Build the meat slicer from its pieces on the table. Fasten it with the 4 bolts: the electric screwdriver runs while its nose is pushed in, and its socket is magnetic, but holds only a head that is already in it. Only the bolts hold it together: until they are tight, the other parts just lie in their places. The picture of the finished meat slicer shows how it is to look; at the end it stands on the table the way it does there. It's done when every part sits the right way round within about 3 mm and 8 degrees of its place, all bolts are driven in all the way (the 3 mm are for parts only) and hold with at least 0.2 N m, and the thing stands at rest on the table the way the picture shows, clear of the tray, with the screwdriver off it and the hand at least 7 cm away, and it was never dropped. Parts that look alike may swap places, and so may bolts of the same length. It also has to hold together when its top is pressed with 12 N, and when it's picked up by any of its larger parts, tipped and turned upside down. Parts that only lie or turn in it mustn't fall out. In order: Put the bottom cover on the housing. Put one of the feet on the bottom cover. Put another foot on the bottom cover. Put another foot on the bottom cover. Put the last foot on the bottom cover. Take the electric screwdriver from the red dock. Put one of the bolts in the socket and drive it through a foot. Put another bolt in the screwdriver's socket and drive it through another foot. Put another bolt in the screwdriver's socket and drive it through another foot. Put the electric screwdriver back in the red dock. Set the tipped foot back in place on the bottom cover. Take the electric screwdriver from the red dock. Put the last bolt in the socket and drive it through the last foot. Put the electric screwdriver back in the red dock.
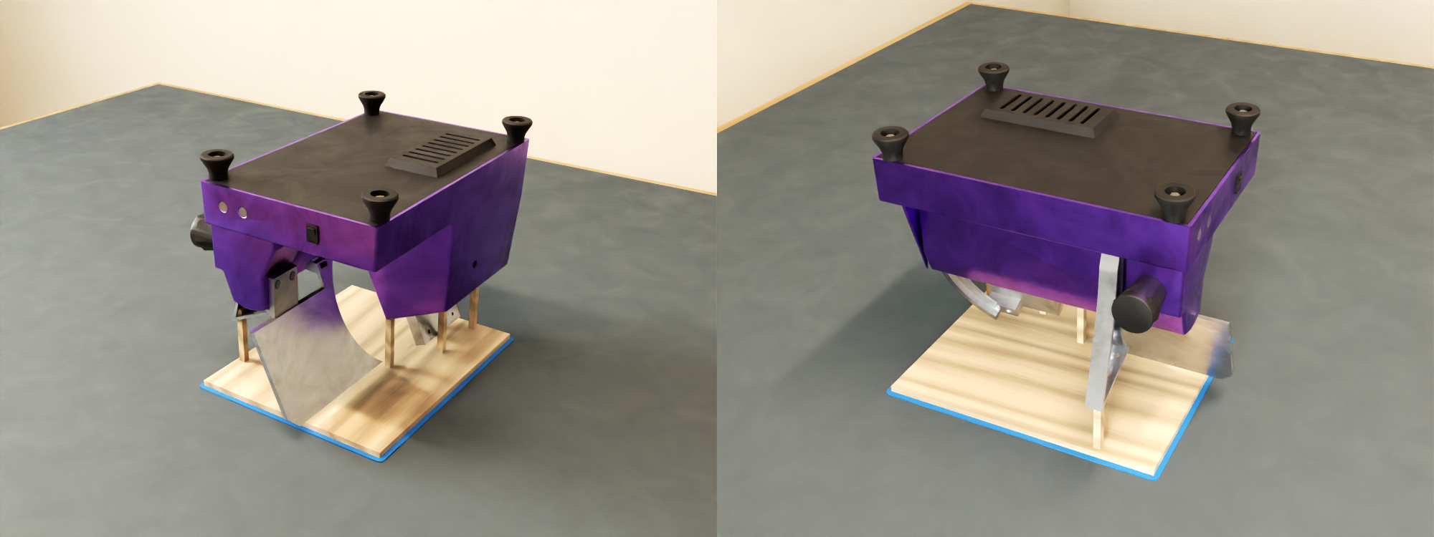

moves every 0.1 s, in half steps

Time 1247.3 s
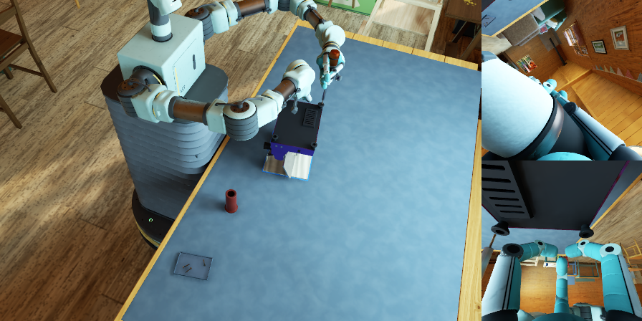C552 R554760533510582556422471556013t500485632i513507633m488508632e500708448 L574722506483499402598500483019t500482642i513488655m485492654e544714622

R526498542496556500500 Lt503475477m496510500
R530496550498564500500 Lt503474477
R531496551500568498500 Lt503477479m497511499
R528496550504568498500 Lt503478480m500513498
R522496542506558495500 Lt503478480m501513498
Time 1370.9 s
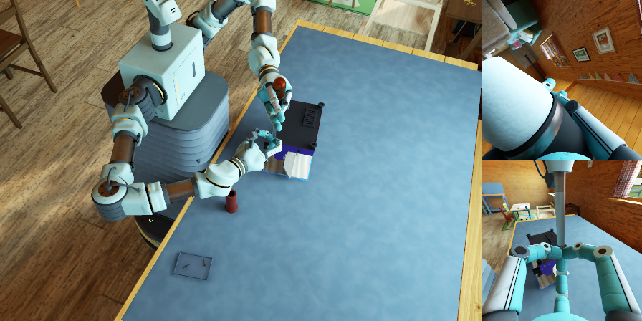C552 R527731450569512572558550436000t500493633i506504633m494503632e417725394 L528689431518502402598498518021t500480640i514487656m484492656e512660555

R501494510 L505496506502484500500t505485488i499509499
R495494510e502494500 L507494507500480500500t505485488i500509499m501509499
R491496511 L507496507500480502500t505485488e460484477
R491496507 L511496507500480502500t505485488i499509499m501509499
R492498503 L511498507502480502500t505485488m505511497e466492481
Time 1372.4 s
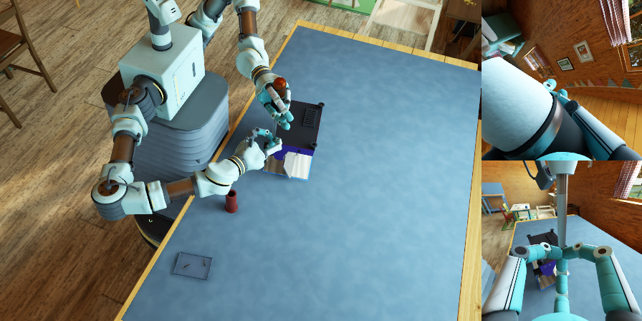C552 R527731451569512572558550436000t500493633i506505633m494503632e417724394 L532689432539503408592499539017t500480640i512488655m489494653e498654549

Lt505485488i498509498m497506499
Lt505485488
Lt505486488i499509499m494505501
Lt505486488i501508500m494505501
Rt500510492i487491488m513493489 Lt505486489i502508500m494505501
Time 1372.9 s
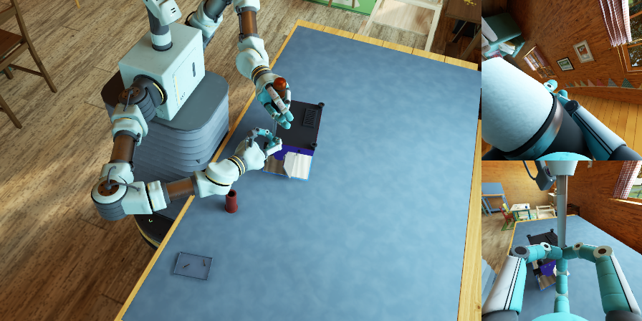C552 R527731451569512572558550436000t500493633i506505633m494503632e417724394 L532689432539503408592499539020t500477638i512488655m486494654e498655549

Rt500508494i489493491m511494492 Lt505487490m495505501
R498498502t500507495i491494492m509495494 Lt505486489
R498502502t500506496i492494494m508496495 Lt505485488m498506500
R498504500t500505496i493495494m507496495 Lt505485488m501507499
R498508500m506497496 Lt505486488
R498512502t500505497i494496495 Lt505485488i501509499m500507499
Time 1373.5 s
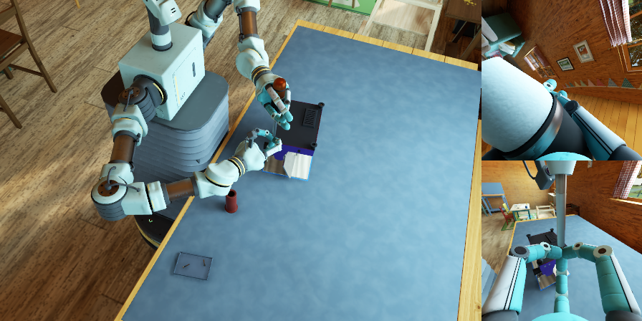C552 R527731450569512572558550436000t500492633i506504633m494503632e417725394 L532690432539503408592499539021t500480640i512488655m485492655e498655549

R498520504 Lt505486488
R498522504t500504497m505497497 Lt505487490
R498522504 Lt505486489i501508499
R498522504 Lt505487490
R498514504i495497496m505498497 Lt505485488m499508499
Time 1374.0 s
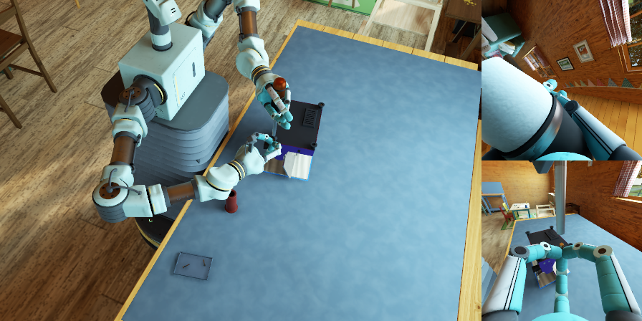C552 R527736450569512572558550436000t500492633i506504634m494503633e417727394 L532689432539503408592499539020t500480640i512488655m485492655e498655549

Lt505485488i501508499
R498500502 Lt505485488i500508499
Lt505485488
Lt505485488
Lt505485488
Lt505486488
Lt505486488m498508500
Lt505486489i501507500
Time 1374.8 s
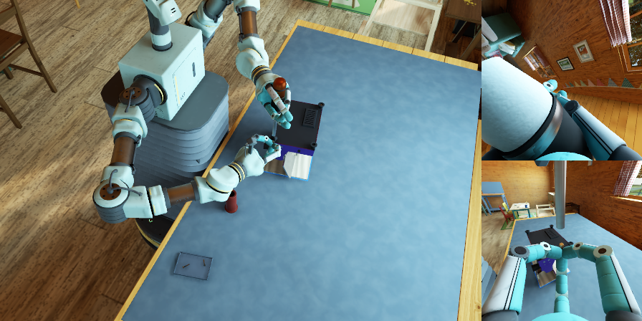C552 R527738450569512572558550436000t500492633i507504634m494503633e417728394 L532689432539503408592499539021t500478638i511489654m484491656e498655549

Lt505487490
Lt505486489i502507500m499509499
Lt505485488i502507500
Lt505485488m501510498
Lt505485488m502511498
Lt505485488i500508499m503511498
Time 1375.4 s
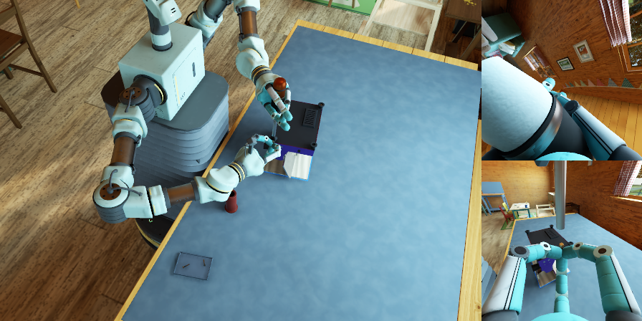C552 R527738450569512572558550436000t500492633i507504634m494503633e417728394 L532689432539503408592499539025t500480640i516486656m481489657e498655549

Lt505485488i498509499m503512498
Lt505485488i499508499m503512497
Lt505485488
Lt505485488i497509498m501510498
Lt505485488m500509497
Lt505485488i498509499
Lt505485488i499508499m500509498
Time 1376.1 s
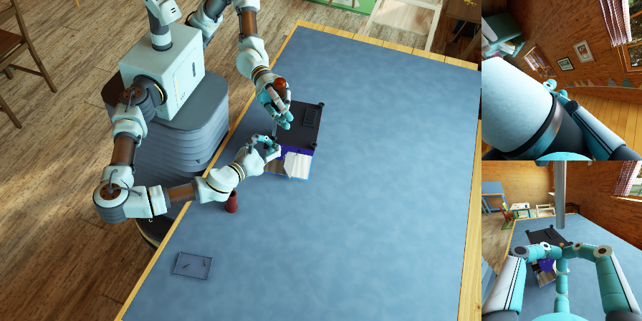C552 R527738450569512572558550436000t500492633i507504634m494503633e417728394 L532689432539503408592499539018t500480640i513488655m488494653e498655549

Lt505485488m497507500
Lt505485488i499508499m496506500
Lt505485488i500508499m497507500
Lt505485488
Lt505485488
Lt505485488
Lt505485488
Lt505485488m500508499
Lt505485488i501508499
Lt505485488m499508499
Lt505485488m498507499
Lt505485488
Lt505485488i501508500
Lt505485488m500508499
Lt505485488i502507500
Lt505485488
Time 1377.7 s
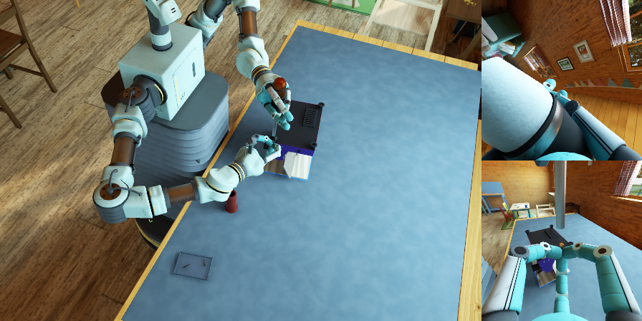C552 R527738450569512572558550436000t500492633i507504634m494503633e417728394 L532689432539503408592499539021t500480640i514487656m485492655e498655549

Lt505485488m498507500
Lt505485488i500509499
Lt505485488m499507499
Lt505485488m499507499
Lt505485488i500509499
Lt505485488m501508499
Lt505485488i500509499
Lt505485488
Lt505485488m503509498
Lt505485488m503510498
Lt505485488
Lt505485488
Lt505485488m501509498
Lt505485488m500509498
Lt505485488m501509498
Lt505485488
Lt505485488m500509499
Lt505485488
Lt505485488m499508499
Lt505485488m499508499
Lt505485488
Lt505485488
Lt505485488m499508499
Lt505485488
Lt505485488m498509499
Lt505485488
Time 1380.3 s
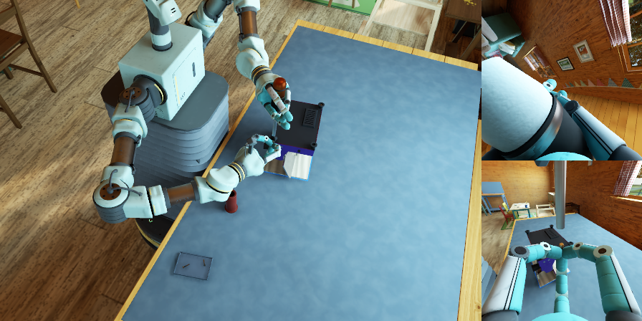C552 R527738450569512572558550436000t500492633i507504634m494503633e417728394 L532689432539503408592499539020t500480640i511489655m485492655e498655549

Lt505485488
Lt505485488
Lt505485488m499508499
Lt505485488
Lt505485488
Lt505485488
Lt505485488
Lt505485488
Lt505485488
Lt505485488
Lt505485488
Lt505485488
Lt505485488
Lt505485488
Lt505485488
Lt505485488
Lt505485488
Lt505485488
Lt505485488
Lt505485488
Lt505485488
Lt505485488
Lt505485488
Lt505485488
Lt505485488
Lt505485488
Lt505485488
Lt505485488
Lt505485488
Lt505485488
Lt505485488
Lt505485488
Lt505485488
Lt505485488
Lt505485488
Lt505485488
Lt505485488
Lt505485488i500509498m499507499
Lt505485488
Lt505485488
Lt505485488i499509498
Lt505485488i500509499
Lt505486488
Lt505486488
Lt505486489i501507500
Lt505487490i501507500
Lt505486489i502507500
Lt505486488i503506500m498508500
Lt505485488i503506500
Lt505486488
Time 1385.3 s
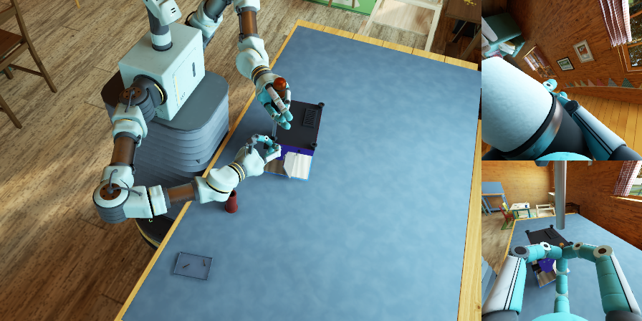C552 R527738450569512572558550436000t500492633i507504634m494503633e417728394 L532689432539503408592499539024t500478639i513488655m481490657e498655549

Lt505486489i502506500m499508499
Lt505486489m501509499
Lt505486489
Lt505485488m503510498
Lt505485488m502510498
Lt505485488
Lt505485488i500507500m502510498
Lt505485488i499507500m503510498
Lt505485488
Lt505485488i500508499
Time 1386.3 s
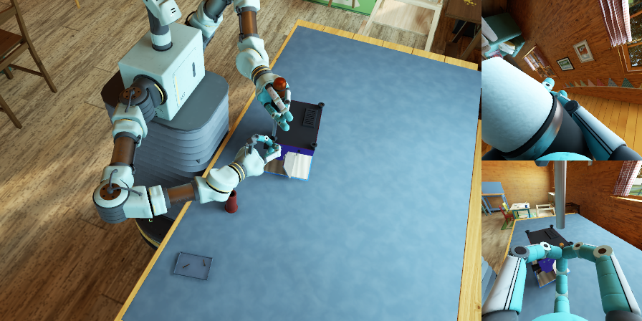C552 R527738450569512572558550436000t500492633i507504634m494503633e417728394 L532689432539503408592499539023t500480640i516485657m485492655e498655549

Lt505485488
Lt505485488i500508499m501509498
Lt505485488i497510499
Lt505485488i497510498
Lt505485488
Lt505485488i498509499
Lt505485488i499509499
Lt505485488m499508499
Lt505485488i500509499
Lt505485488i499509499m498508499
Lt505485488
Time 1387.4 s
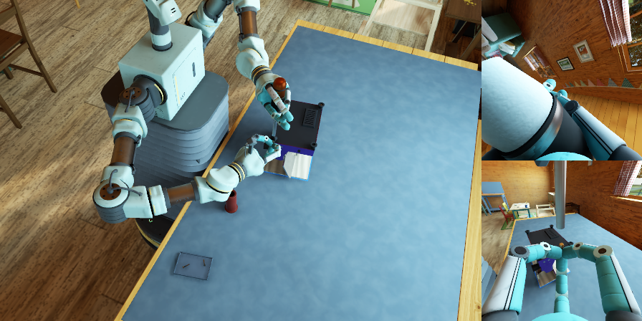C552 R527738450569512572558550436000t500492633i507504634m494503633e417728394 L532689432539503408592499539019t500480640i512488655m486493655e498655549

Lt505485488i499509498
Lt505485488i498510498
Lt505485488
Lt505485488i500509499
Lt505485488m498508500
Lt505485488
Lt505485488i501509499m498507500
Lt505485488i501508499
Lt505485488m502510498
Lt505485488i501508499
Lt505485488
Lt505485488i500508499
Lt505485488i501508500
Lt505485488
Lt505485488i502508500
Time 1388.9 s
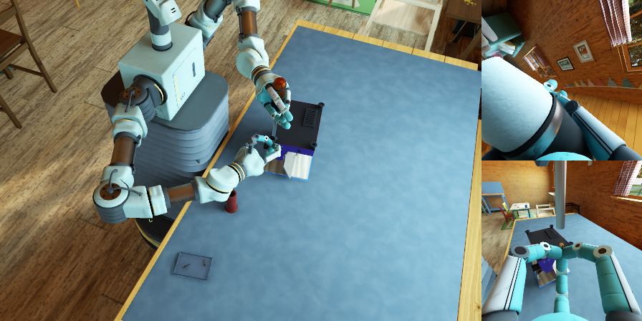C552 R527738450569512572558550436000t500492633i507504634m494503633e417728394 L532689432539503408592499539021t500480640i513487656m484492656e498655549

Lt505485488i502507500m500509498
Lt505485488i502508500
Lt505485488
Lt505485488i502508500m500508499
Lt505485488m500509499
Lt505485488i499510499
Lt505485488i498510499m499508499
Lt505485488
Lt505485488i497511498
Lt505485488m498508499
Lt505485488
Lt505485488i497510497
Lt505485488i498510498
Lt505485488i498510498
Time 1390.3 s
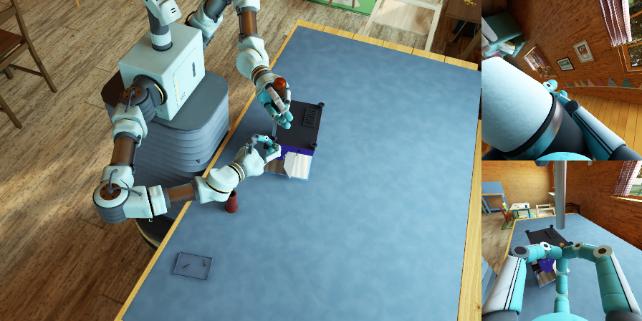C552 R527738450569512572558550436000t500492633i507504634m494503633e417728394 L532689432539503408592499539018t500480640i510489654m485492655e498655549

Lt505485488i498510498
Lt505485488
R496498502 L498494504t505485488
R494498499 L499488508t505485488i501508499
R485500491 L502486520502504500500t505485488e524502524
R476500482 L506486540504508500500t505485488i502507500m498508500
R467504471500502502500 L512496565506512501500t505485488
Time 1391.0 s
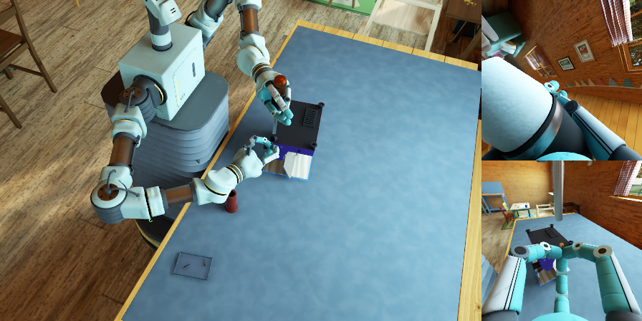C552 R525738449569512572558550436000t500492633i507504634m494503633e415728394 L532688433538503408592499538017t500480640i509490653m485492655e501654552

R458508462501502508500e456496502 L520506591506516501500t505485488i502507500
R450520452502502522500 L524516608506520503500t505485488i502507500m499508499e591524618
R441536447501504538500e448486507 L528524616506522501500t505485488i502507500m501509499
R439554441503508554500 L529532620508524501500t505485488i503507500m502510498
R436562435504514564500 L529530622506526501500t505485488i503507500m503510498
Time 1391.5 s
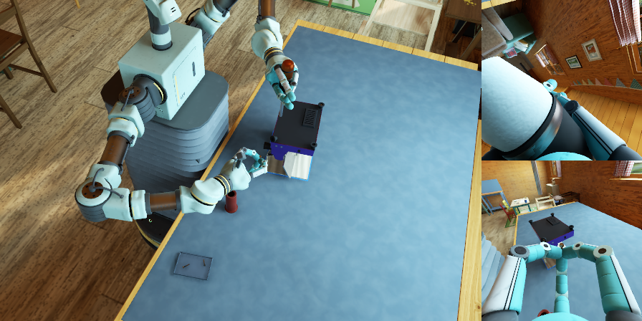C552 R515744438568523570547560435000t500492633i507504634m494503633e405727394 L538692454525507404597498525023t500480640i512488655m481490657e518658576

R436570431504520572500 L527530622504526502500t505485488i503507500m501509498
R436574431503524576500 L527532622504526502500t505485488i503507500m502510498
R438574431501528578500 L527530620502526500500t505485488m502510498
R436574431499532576500 L529530618502526500500t505485488
R438574431497538575500 L529530618500526500500t505485488
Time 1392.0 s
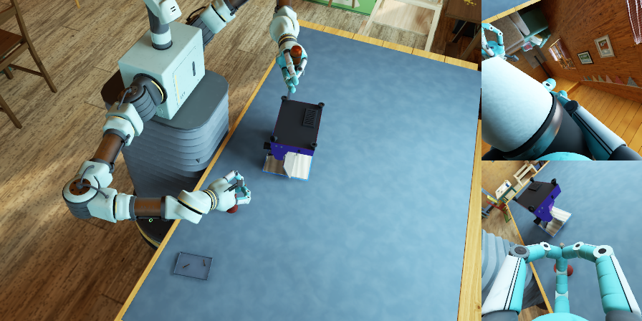C552 R502760424558554560500574433000t500492633i506504634m494503633e397726396 L543698478508508401600499508021t500480640i514487656m485492655e534678606

R438574431496542573500 L527530620500526500500t505485488i501508500
R440574431494544569500 L527532622498524500500t505485488e530688612
R440574435492546567500e504496500 L529532622496524500500t505485488
R440574435490548563500 L530532616496522500500t505485488i500508499
R440574433487552561500 L529526606494520499500t505485488
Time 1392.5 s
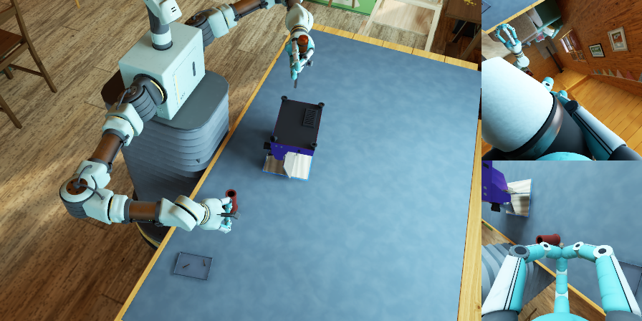C552 R490777409541581542447559439000t500492633i506504634m494503633e395727396 L548705501491505401600499491024t500480640i518485657m485492655e539713628

R436580433483554558500 L522520586494518499500t505485488i497510499
R434582434481556556500 L514514563496514498500t505485488i496511498
R436580433477558552500 L508506539498510500500t505485488i496511498m500508499
R436578435474560550500 Lt505485488i499509499
R440576439474558544500 Lt505485488i499509498
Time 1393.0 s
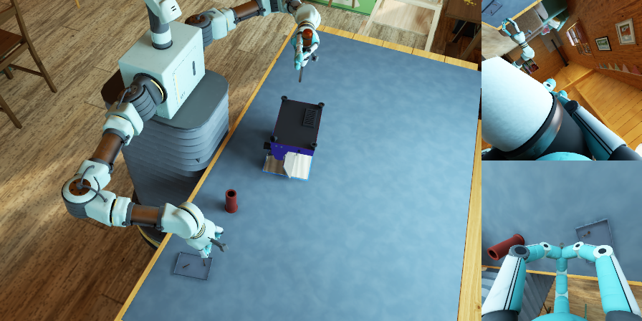C552 R476794394518597519410524463000t500492633i506504634m494503633e397727396 L551709514483502402599498483022t500480640i514487656m485492656e537726636

R445576447473554539500 Lt505485488
R456572458477544530500 Lt505485488i498510498
R469570471482532520500 Lt505485488i499509498
R480564482487518511500 Lt505485488i501508499
R487554493 Lt505485488
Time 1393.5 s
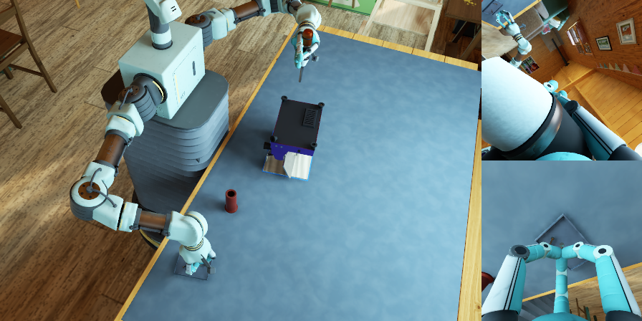C552 R467810385501600502401501490000t500492633i506504633m494503633e401729395 L551709514482502402598499482018t500480640i510490654m485492656e537726636

R492542499496504502500 Lt505485488i503507500
R496530500 Lt505486488
R498520500500500500500 Lt505486488i503507501
R498512500 Lt505486489
Lt505487490
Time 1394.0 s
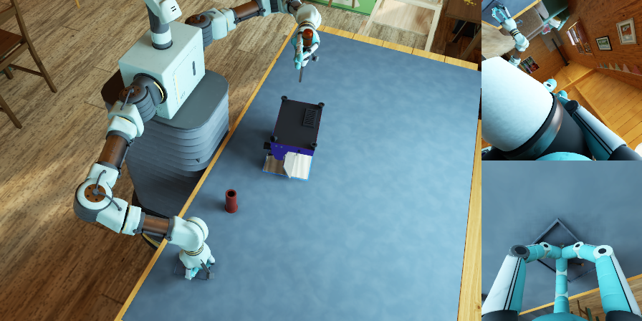C552 R467817384500600500400500491000t500492633i506504633m494503633e403730395 L551709514482502402598499482022t500477638i513488655m485492656e537726635

Lt505486489i500508499
Lt505486488i501508499
Lt505485488i501508499m501509498
Lt505486488i499509499
Lt505487490m500509498
Lt505486489
Lt505487490m499508499
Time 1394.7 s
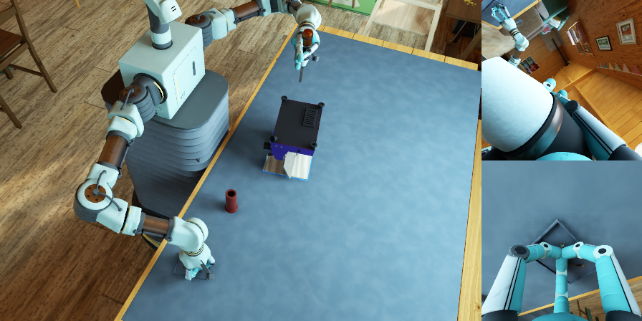C552 R467817384500600500400500491000t500492633i506504633m494503633e403730395 L551709514482502402598499482020t500479639i514487656m487493655e537726635

Lt505485488i499508499m500508499
Rt500503498i496497497m504498498 Lt505485488
Rt500502499i498499498m501499499 Lt505485488m499508499
Rt500497499i502501499m497502500 Lt505485488m498508499
Rt500493499i507504499m493504500 Lt505485488
Lt505485488i499508498
Ri504502500 Lt505485488
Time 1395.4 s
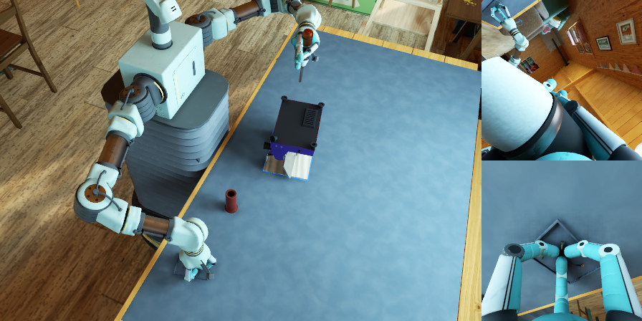C552 R467817384500600500400500491012t500486632i512507632m488507633e403730395 L551709514482502402598499482019t500480640i512488655m486493655e537726635

Lt505486488i499508498
Lt505486488
Lt505486489i501507500
Lt505488490
Lt505487489i502507500
Lt505486489i500508499m498507500
Lt505487490i501507500
Lt505486489m498507500
Lt505485488m499508499
Lt505485488i500508499m498508499
Lt505485488i500508499
Lt505485488i500508499m501509499
Lt505485488i499508499m502510498
Lt505485488m502509498
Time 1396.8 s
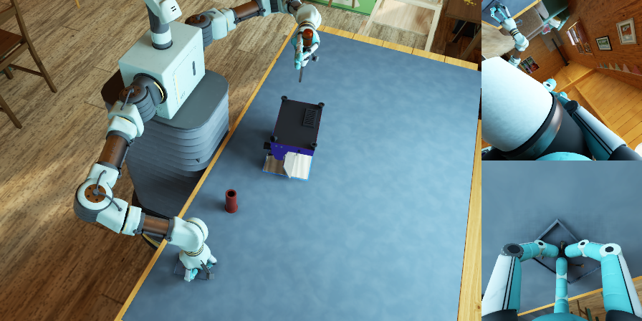C552 R467817384500600500400500491013t500485632i513507633m487507633e403730395 L551709514482502402598499482022t500480640i513487655m483491656e537726635

Lt505485488m501509499
Lt505486488m502509498
Lt505486488
Lt505486489m502509498
Lt505487490m501509498
Lt505486489m500508499
Lt505486488
Lt505485488
Lt505486488m500508499
Lt505487490
Lt505487489
Lt505486489
Lt505486489i499509499
Lt505487489m501509498
Lt505485488
Lt505486488
Lt505486489
Lt505487489i499508498
Lt505486489
Lt505486489i500508498
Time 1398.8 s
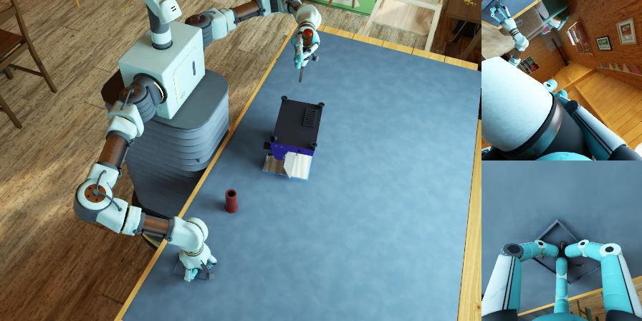C552 R467817384500600500400500491013t500485632i513507633m487507633e403730395 L551709514482502402598499482020t500478639i512488655m486493655e537726635

Lt505486489
Lt505486488i502507500
Lt505486488
Lt505486489
Lt505487489
Lt505487490
Lt505487489m498507500
Lt505486489
Lt505486489i502507500m498507500
Lt505487489m499508499
Lt505485488i500508500m499508499
Lt505486488i500508500m502509498
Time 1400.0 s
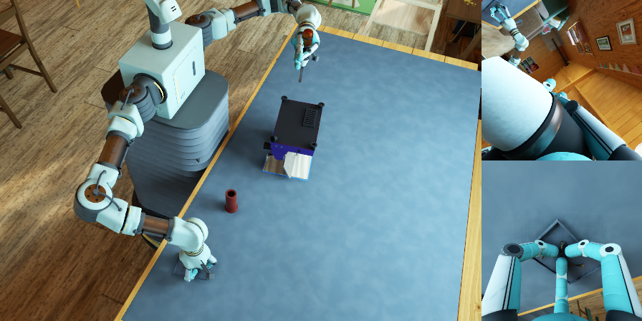C552 R467817384500600500400500491013t500485632i513507633m487507633e403730395 L551709514482502402598499482025t500479639i514487656m481490657e537726635

Lt505486489m504510498
Lt505486489m503510498
Lt505486489i495511498m503510498
Lt505485488m503510497
Lt505485488i495511497m503510497
Lt505485488m502510497
Lt505485488i498509498m503510497
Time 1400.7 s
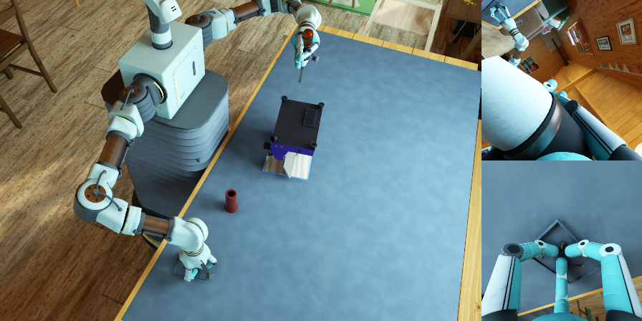C552 R467817384500600500400500491013t500485632i513507633m487507633e403730395 L551709514482502402598499482021t500480640i512488655m483491656e537726635

Lt505485488m501509497
Lt505485488i500508499m503510496
Lt505485488m501509497
Lt505485488m500509496
Lt505486489i502507500m500508497
Lt505486488m498507498
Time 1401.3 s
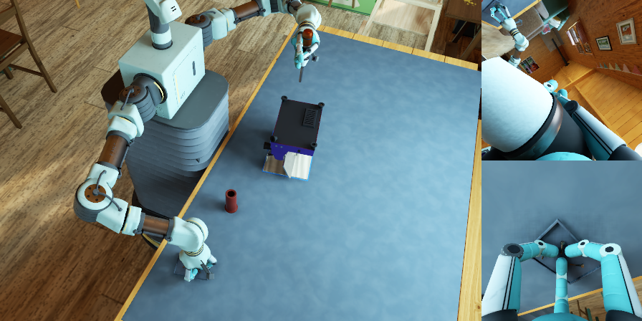C552 R467817384500600500400500491013t500485632i513507633m487507633e403730395 L551709514482502402598499482016t500480640i511489654m489495652e537726635

Lt505486488m495505500
Lt505486489i502507500m494504501
Lt505488490m494504502
Lt505487489m494504502
Lt505486489i500508499
Lt505487490
Lt505487489m497506500
Lt505486488i500508499
Lt505486488
Lt505487490m498506500
Lt505487490
Lt505487490m499507500
Lt505486488m499507500
Lt505485488i502507500m498506500
R498496502500502500500t500501500m501500500 Lt505486488
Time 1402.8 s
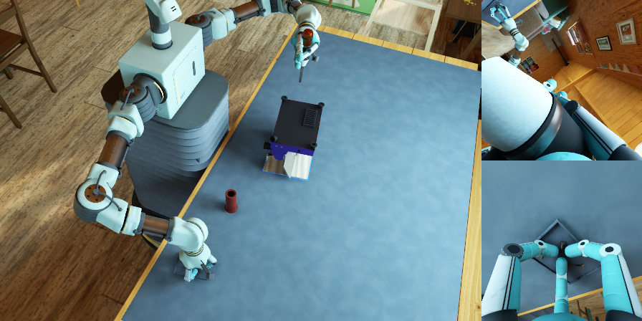C552 R467817384500600500400500491013t500485632i513507633m487507633e403730395 L551709514482502402598499482023t500479639i513488655m483491656e537726635

R498494502500510500500 Lt505487489m499507499
R498492504500516500500i499499499m501499499 Lt505486489m499508499
R498494504500518500500i499499500m501499500 Lt505487490m500508499
R498500504500514500500 Lt505486489i499509499m501509499
R498504502 Lt505486488m502509498
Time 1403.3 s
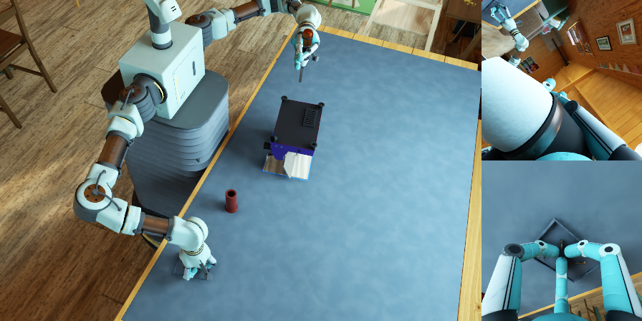C552 R467817385500600501400500500011t500486632i512507632m488507633e402730395 L551709514482502402598499482024t500480640i514487656m482490656e537726635

R498508502500504500500 Lt505486488m503510498
R498508502 Lt505486488
R498506502 Lt505487489
Lt505488490
Lt505487490m501509498
Rt500500501i500501501 Lt505488491
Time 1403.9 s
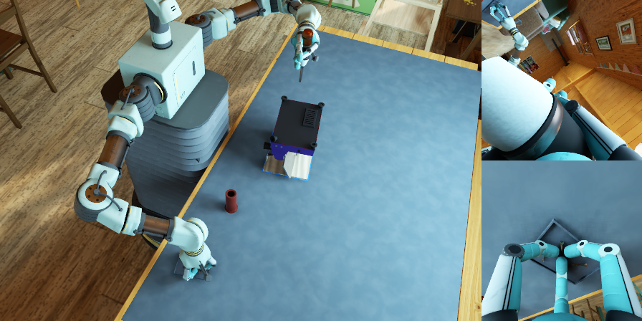C552 R467818385500600501400500502010t500487632i512506632m489506632e403730395 L551709514482502402598499482024t500477637i514487656m484491656e537726635

Lt505487490i499509498
Rm499501501 Lt505486489m500509499
Lt505485488i499509498m500509499
Lt505485488i499508499m500509499
Lt505485488i501507500m500509499
Rt500499501 Lt505486488
Rt500500501i499500500m500499500 Lt505486488
Rt500502499i497498498m503498498 Lt505486489m500509499
Rt500504497i494496496m506496496 Lt505487490i500508499m500509499
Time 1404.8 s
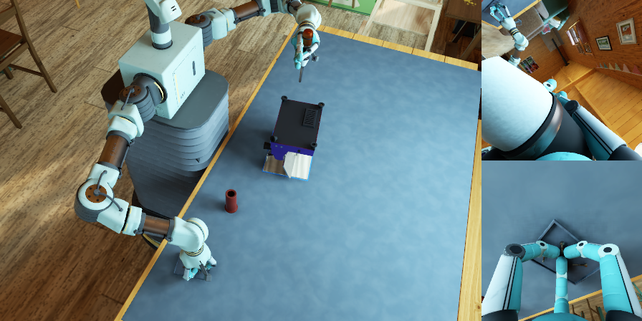C552 R467818385500600501400500502006t500488631i510506631m490506631e403730395 L551709514482502402598499482023t500479639i512488655m482490657e537726635

Rt500505497i494496496m507496496 Lt505486489m500509499
Lt505486488m502510498
Ri496498498 Lt505485488i501507500
Rt500501501i498499500m501500500 Lt505486489
Lt505487490m502510497
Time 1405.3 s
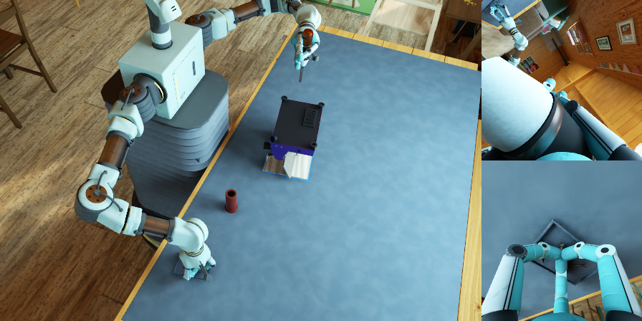C552 R467819385500600500400500502001t500491630i507504630m493503630e403730395 L551709514482502402598499482023t500480640i514487656m484491656e537726635

Lt505486488i501508499m503511497
Rt500501500m502499499 Lt505485488i498509498
Ri497498499 Lt505486488m502510497
Lt505487490
Lt505486489m501509498
Rm503499499 Lt505487490i500508499
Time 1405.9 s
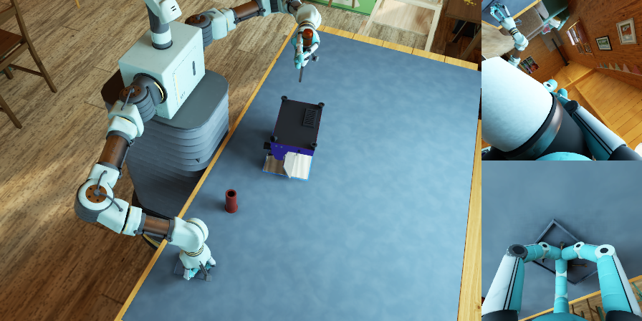C552 R467819385500600500400500502000t500492631i507504631m493503631e403730395 L551709514482502402598499482016t500479639i511488655m490495653e537726635

Lt505486488m498507500
Rt500502500i497498498 Lt505485488
Lt505486488m498507500
Lt505486489
Lt505486489i501507500m497507500
Lt505487489m497507500
Lt505486488i502507500m497507500
Lt505486488
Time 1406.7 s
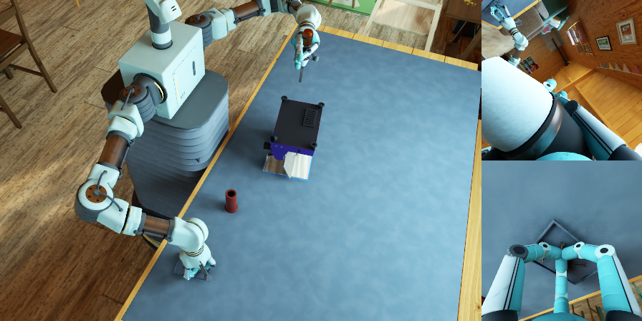C552 R467818385500600501400500502000t500492631i507504631m493504631e403730395 L551709514482502402598499482022t500479639i513488655m484491656e537726635

Lt505487489i501507500m499508499
Lt505487490m501509498
Lt505488490i501508499m502509498
Lt505486489i497509498
Lt505487489i495511498m500509499
Lt505486489i493512497
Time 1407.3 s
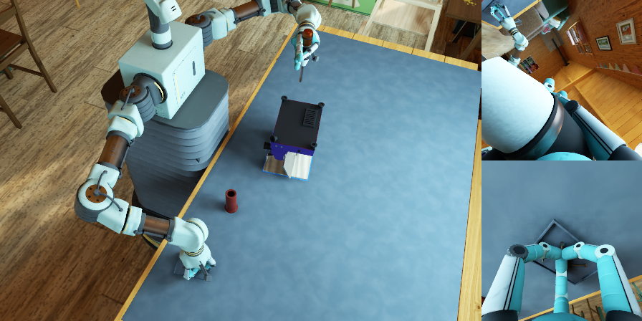C552 R467818385500600501400500502000t500492631i507504631m493504631e403730395 L551709514482502402598499482024t500479639i515485656m484492656e537726635

Lt505486489i493513497m501509499
Ri496497497 Lt505487489i498510498
Lt505485488i494512496m501508499
Lt505486488i500509498m501508499
Lt505486489i494512496m502509498
Lt505486489i500509497m503510498
Lt505487489i495512495
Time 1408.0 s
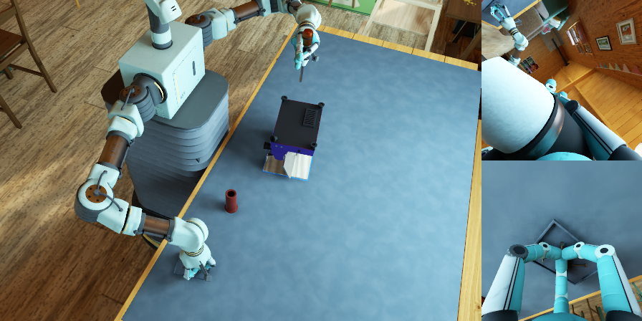C552 R467818385500600501400500502000t500492631i507504631m493504631e403730395 L551709514482502402598499482023t500480640i513487656m482491656e537726635

Lt505486488i498510496m503510497
Lt505486489i505506499m504510497
Lt505487490
Lt505487489i509503502
Lt505486489i509503502
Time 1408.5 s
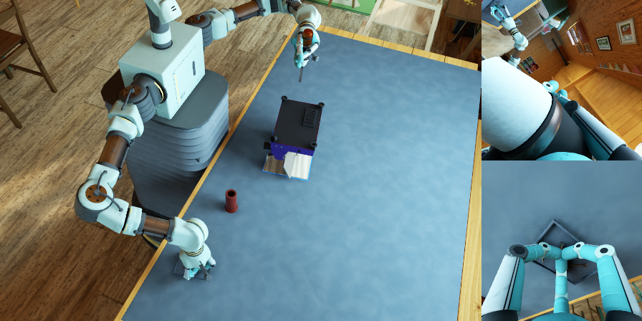C552 R467818385500600501400500502000t500492631i507504631m493504631e403730395 L551709514482502402598499482016t500479639i509490653m487494654e537726635

Lt505486489i509503502
Lt505487490i508503502
Lt505486488m498507500
Rt500501500 Lt505486488
Lt505486489i503506500
Lt505487490m500508499
Lt505487489i502506500
Lt505486488i501507500
Lt505486488i501507500
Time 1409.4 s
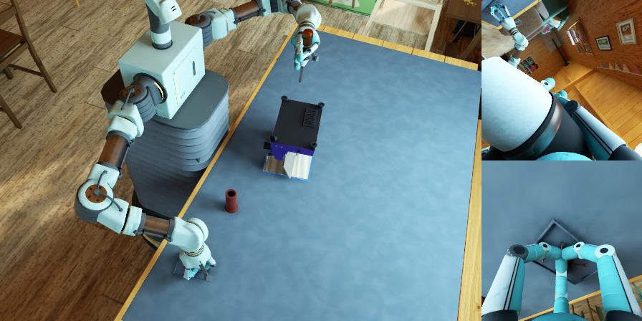C552 R467818385500600501400500502000t500492631i507504631m493504631e403730395 L551709514482502402598499482025t500477638i516487656m484492656e537726635

Lt505487490i499508500
Lt505488490i497509499
Lt505487490i495509498
Lt505486489i496509498
Lt505487489i496509498
Lt505485488
Ri496497496 Lt505485488m502509498
Lt505486489
Lt505486489i499508499
